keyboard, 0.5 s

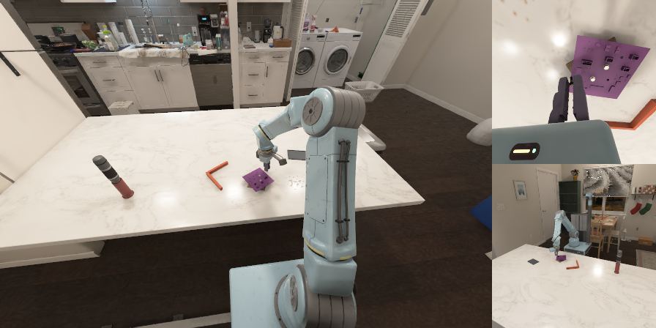R 99 566 548, 13 99 -7, -55 1 -84, 8. Base. Camera 1397, 0 70 71, 100 0 0

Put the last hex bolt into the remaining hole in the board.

> a54 f12 s35 i7 e5 j10 x8
